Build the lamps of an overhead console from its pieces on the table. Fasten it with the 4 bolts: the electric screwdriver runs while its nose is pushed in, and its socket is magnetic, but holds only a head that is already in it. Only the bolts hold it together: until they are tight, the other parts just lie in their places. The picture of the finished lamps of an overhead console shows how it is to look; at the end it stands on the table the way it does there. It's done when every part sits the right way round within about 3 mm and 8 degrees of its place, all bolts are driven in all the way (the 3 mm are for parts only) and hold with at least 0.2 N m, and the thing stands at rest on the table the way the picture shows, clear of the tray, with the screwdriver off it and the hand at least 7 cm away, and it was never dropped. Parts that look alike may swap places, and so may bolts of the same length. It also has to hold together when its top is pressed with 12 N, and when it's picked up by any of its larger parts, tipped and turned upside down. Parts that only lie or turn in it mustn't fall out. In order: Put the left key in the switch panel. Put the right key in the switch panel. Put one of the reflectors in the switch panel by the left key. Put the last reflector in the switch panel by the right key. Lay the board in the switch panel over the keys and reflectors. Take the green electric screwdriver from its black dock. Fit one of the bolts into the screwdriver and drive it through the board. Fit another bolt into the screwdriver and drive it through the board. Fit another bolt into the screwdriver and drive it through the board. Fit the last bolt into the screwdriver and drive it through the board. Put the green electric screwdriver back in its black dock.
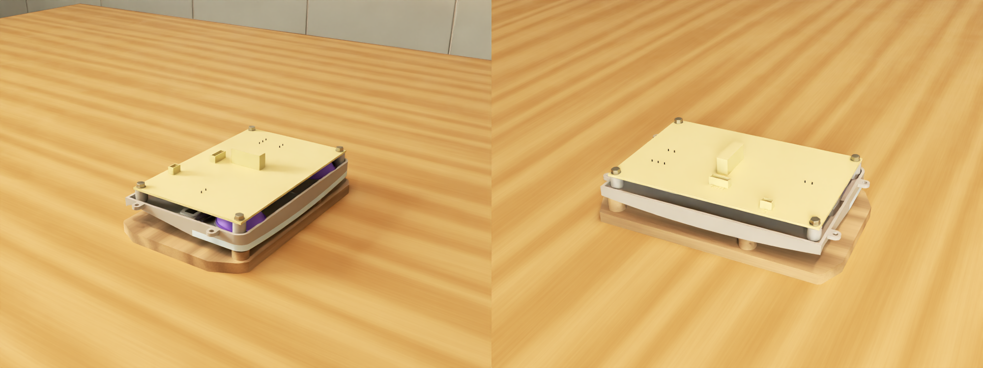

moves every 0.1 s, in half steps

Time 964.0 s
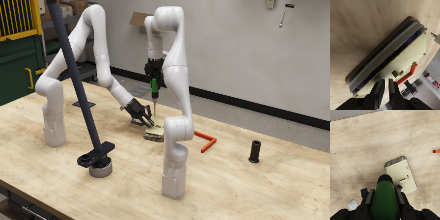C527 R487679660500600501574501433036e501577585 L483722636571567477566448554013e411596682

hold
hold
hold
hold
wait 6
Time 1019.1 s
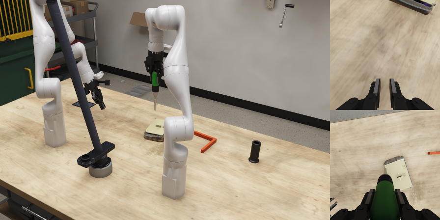C527 R488670660500600501577501436036e502576582 L417713669540591489498489401016e360569657

L482502509508516502500
L482500509508518502500
L482500509508518502500
L482502509507516503500
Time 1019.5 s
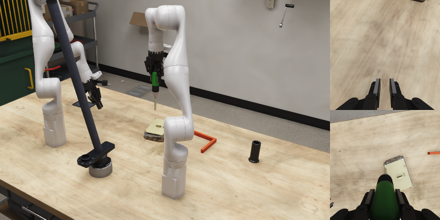C527 R488670660500600501577501436036e502576582 L413714671537592490485495401016e359569656

L482504509507516503500
L482502509508518502500
L482502509508518502500
L482502509507516503500
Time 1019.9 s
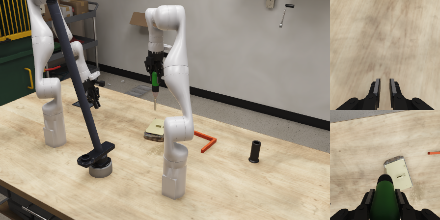C527 R488670660500600501577501436036e502576582 L409714672535593490474500404016e358569656

L482502509507516503500
L483502511506516501500
L490502506504510500500
L497502502
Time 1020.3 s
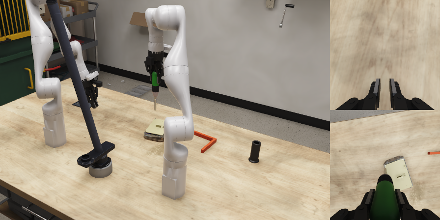C527 R488670660500600501577501436036e502576582 L406714675533594491464504407016e356569656

hold
hold
hold
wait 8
L497500502501504502500
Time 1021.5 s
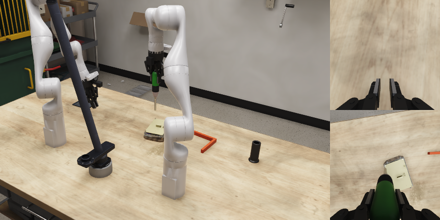C527 R488670660500600501577501436036e502576582 L406715674533594491464504407016e356569656

L490498506504512502500
L486498511507516503500
L483498511507516503500
L483500511507518503500
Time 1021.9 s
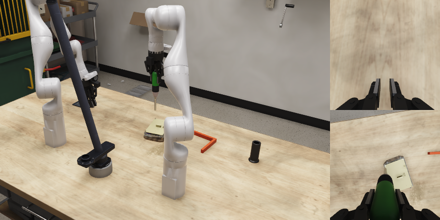C527 R488670660500600501577501436036e502576582 L403714676531595491454506411016e356569655

L483500511507518503500
L482502509506518501500
L480500510506516501500
L482500509507516503500
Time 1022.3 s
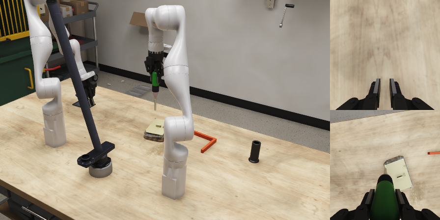C527 R488670660500600501577501436036e502576582 L399714678529595492443510419016e354569655

L482500509507518503500
L480500510507518503500
L480500510507518503500
L481502507505518504500
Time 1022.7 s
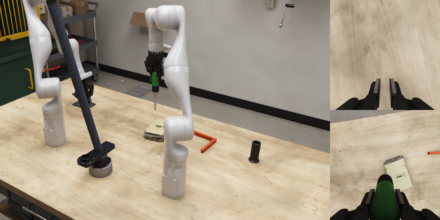C527 R488670660500600501577501436036e502576582 L395714680526596493432513428016e353569654

L481502507504516502500
L481502507504516502500
L482502509507518503500
L482502509507518503500
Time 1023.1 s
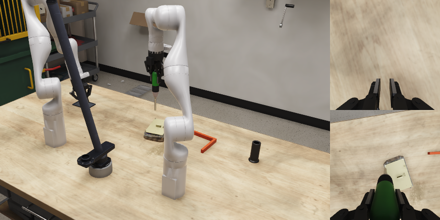C527 R488670660500600501577501436036e502576582 L391715682523597493423514438016e351569654

L480502510504518502500e500500500
L480502510504518502500
L481502512505518504500
L480502510505518504500
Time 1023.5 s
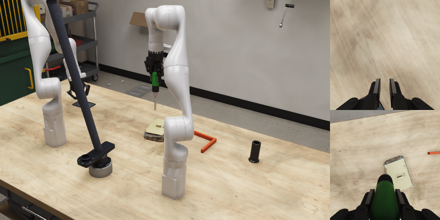C527 R488670660500600501577501436036e502576582 L387715685520598494414515451016e351569655

L482500509504518502500
L484500508504516502500
L484502512505512504500
L482502521503504505500
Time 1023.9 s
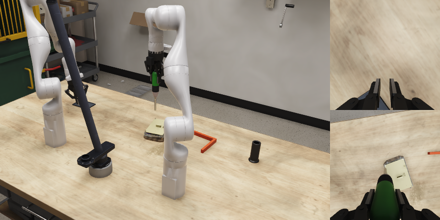C527 R488670660500600501577501436036e502576582 L383716687517598495409514461016e349570655

L483500532502494506500
L480500543499482510500
L479504553498470511500
L478506562499460513500
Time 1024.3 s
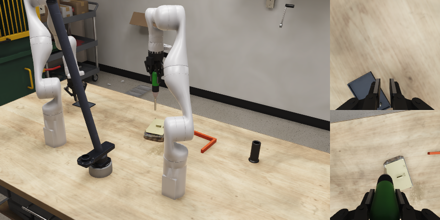C527 R488670660500600501577501436036e502576582 L378716697512599496416508446016e352571658

L475506568499452513500
L475506568500452512500
L476510563500454512500
L482514554502462511500
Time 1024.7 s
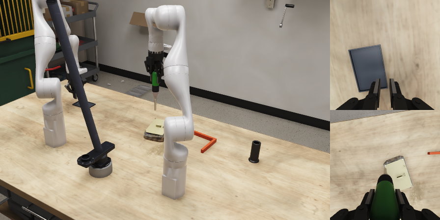C527 R488670660500600501577501436036e502576582 L373718711504600499440501420016e359574666

L485518543503470508500
L488522529502480506500
L492522517502488503500
L498518508
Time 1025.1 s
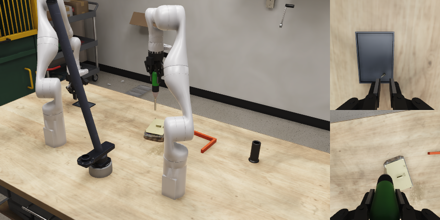C527 R488670660500600501577501436036e502576582 L371722717501600500451500413016e362578672

L498512504
hold
hold
hold
L500500500
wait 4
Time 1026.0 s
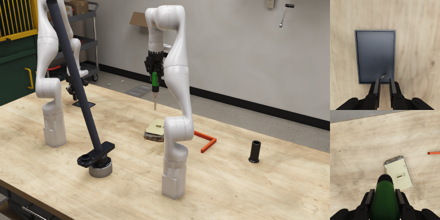C527 R488670660500600501577501436036e502576582 L371724717500600500451501413016e363579673

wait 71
L500500500500500500503
L500504500500500500503
L500508500500500500503
L502518499498502501496
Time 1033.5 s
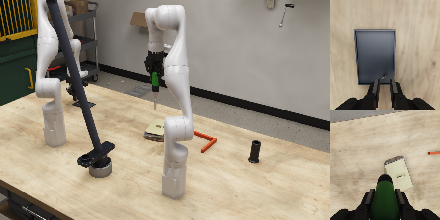C527 R488670660500600501577501436036e502576582 L371725717500600500451500413019e363579674

L503524501
L503528501500502500500
L501524502500502500506
L501518502
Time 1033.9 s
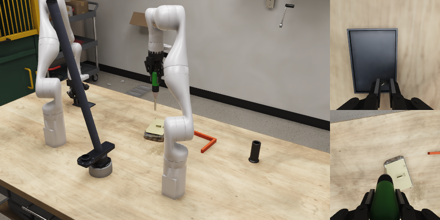C527 R488670660500600501577501436036e502576582 L371730717500600499449500414014e363582678

L499512503
L498508501
L498508501502500499485
hold
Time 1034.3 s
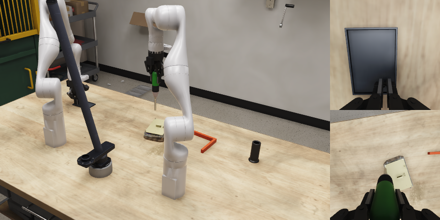C527 R488670660500600501577501436036e502576582 L371731718500600500449500414006e363583679

hold
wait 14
L501504497
L502502499
L505498497
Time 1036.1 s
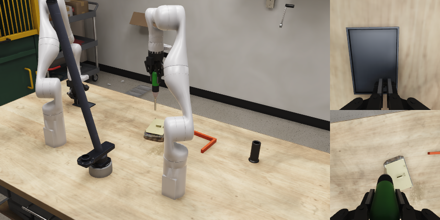C527 R488670660500600501577501436036e502576582 L371731718500600500449500414006e363583679

L511496498
L516496499
L514498500
L510502501
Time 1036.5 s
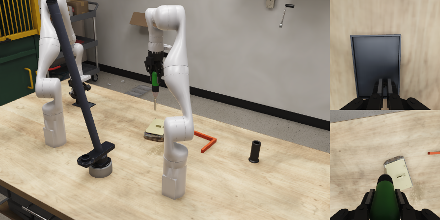C527 R488670660500600501577501436036e502576582 L374731717500600500449500414006e365582679

L504506500
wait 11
L500504500
hold
hold
L500504500500500500514
L500504500500500500510
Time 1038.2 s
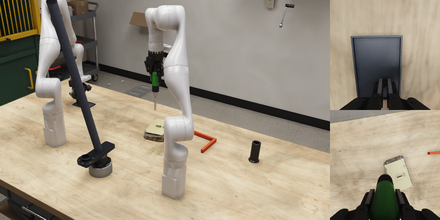C527 R488670660500600501577501436036e502576582 L374731717500600500449500414006e365583679

hold
hold
hold
L499500498
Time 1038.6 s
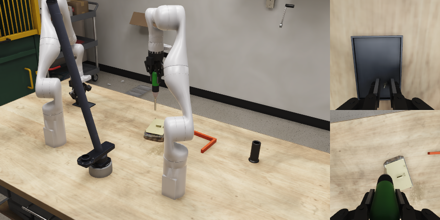C527 R488670660500600501577501436036e502576582 L374731717500600500449500414016e365583679

L499496498
L496486500
L492474503500500500494
L487468506
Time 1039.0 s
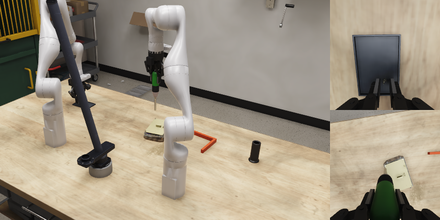C527 R488670660500600501577501436036e502576582 L373728718500600500449500414016e364581677

L485472507
L488480508500500500505
L493490504
L498496501
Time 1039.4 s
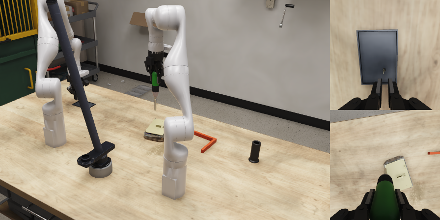C527 R488670660500600501577501436036e502576582 L371724719500600500449500414010e362579674

hold
L500500500
hold
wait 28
L500500500500500500503
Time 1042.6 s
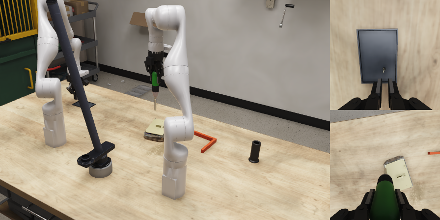C527 R488670660500600501577501436036e502576582 L371724719500600500449500414010e362579674

L500502500500502500503
L503504501500508500497
L503512501500516500500
L502518503500526500500
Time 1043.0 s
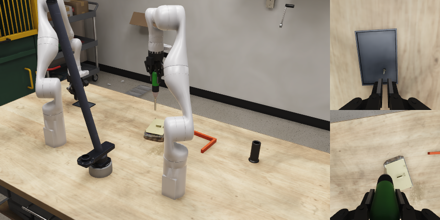C527 R488670660500600501577501436036e502576582 L371725719500600500444500417008e362580675

L501522502498530501500
L502522503501530502500e502514518
L504522502500522500500
L504520500500512500500
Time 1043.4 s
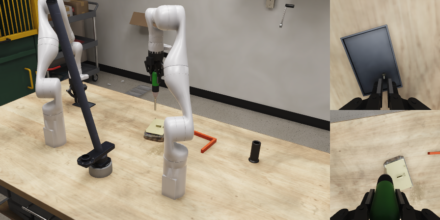C527 R488670660500600501577501436036e502576582 L372730719500600500428500430008e361583679

L503514501
L503510498500502500500
L502508499
hold
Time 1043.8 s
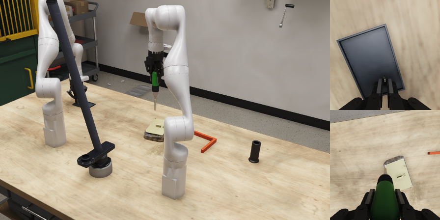C527 R488670660500600501577501436036e502576582 L372731720500600500427500432008e361584680

L502508499500500500495
hold
hold
hold
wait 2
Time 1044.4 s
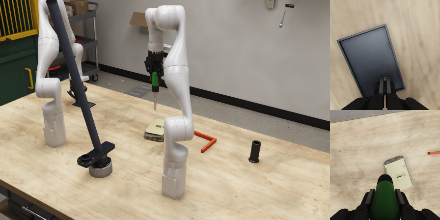C527 R488670660500600501577501436036e502576582 L372731720500600500426500432002e361584680

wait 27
L499504498
L501498497
L503490498499498498500
L514480496498498497500
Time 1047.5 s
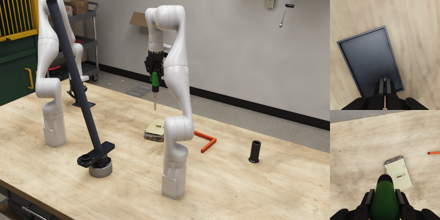C527 R488670660500600501577501436036e502576582 L372731719500600500427500432002e361583679

L525472494497498495500
L543470485495498492500
L562470478492496488500
L579476471490496488500
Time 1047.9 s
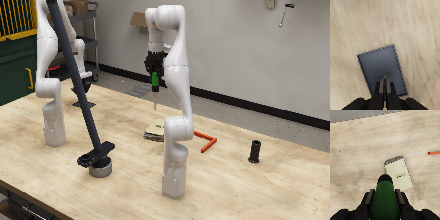C527 R488670660500600501577501436036e502576582 L381724716506600496428502430002e360581676

L591484468488496484500
L599488466488494481500
L600490463487494480500
L600488463485494481500e506510513
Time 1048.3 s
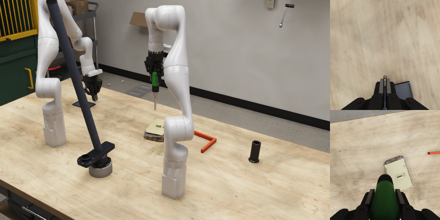C527 R488670660500600501577501436036e502576582 L402721709518598488431504427002e362581677

L596488465485494481500
L596488465485494481500
L597490459484494479500
L599490461485494481500
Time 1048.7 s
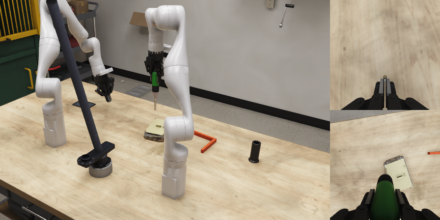C527 R488670660500600501577501436036e502576582 L423718701532592479435505424002e364584680

L595490463485494481500e509520522
L596486465485494481500
L601488462485494481500
R503496501500502500500 L602488463485494481500
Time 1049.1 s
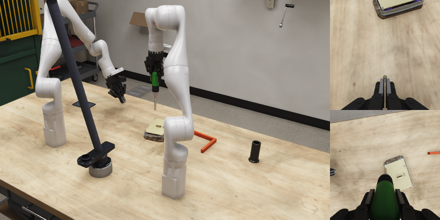C527 R488670660500600501577501436036e502576582 L445716693545585471440505420002e367589686

R504496500501504502500 L600490467485496481500
R516492499503508505500 L597488469485496481500
R531490497504516510500 L596488465485494481500
R553484497507528515500 L597486462487494482500
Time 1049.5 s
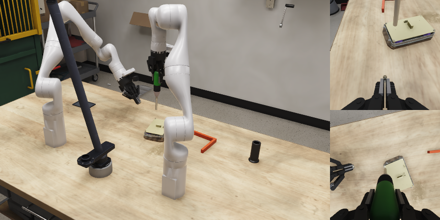C527 R491669659497600503572504431036e505574580 L466713685557574464443504418002e371597693

R567480498508536521500 L596486461485494484500
R581478501509544525500 L593488464485496484500
R589480498508548531500 L588494468488496484500e530552533
R586484498505546530500 L579502471490496488500
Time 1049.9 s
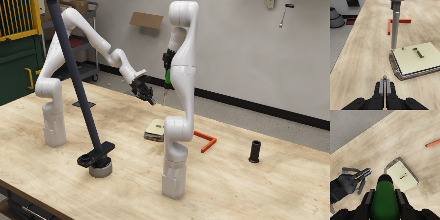C527 R505666659483598511550518415036e516570573 L484711678565564459446501416002e377607700

R574488498503540527500 L568508473492498491500
R551500498501530521500 L554514477495498492500
R533512500501522516500 L541518479
R513520501499512510500 L528516485499498498500
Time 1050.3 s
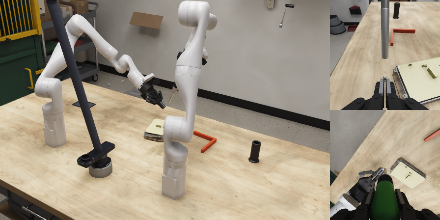C527 R520666659469593520520527406036e523570570 L499713672569558457447500415002e384616705

R503520501 L520512487
R497512499 L512510492
R496506500 L506506498
R497502502
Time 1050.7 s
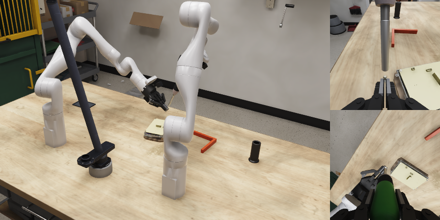C527 R520669659468593520518526405036e524570571 L502715670569557457447500415002e386618705

hold
hold
L500500500
R502496499501502502500
hold
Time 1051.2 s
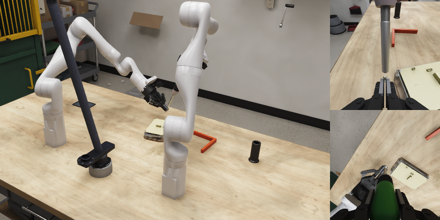C527 R519669659468593520518526405036e524570571 L502715670569558457447500415002e387618705

hold
hold
hold
hold
hold
hold
R500498500
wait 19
R500500500
R501504502
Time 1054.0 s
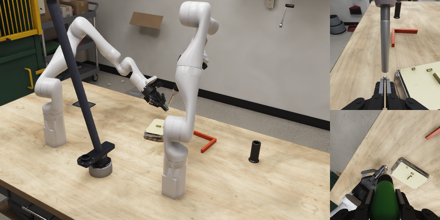C527 R520669659468592520517527405036e524570571 L502715670569558457447500415002e387618705

R502510499
R501514497
R501512497500500500500
R500508500 L500498500
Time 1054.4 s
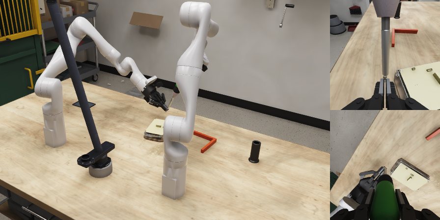C527 R520672659467592520517527405036e524571572 L502715670569558457447500415002e387618705

R499506503
R498506504
hold
R498500501502496499500
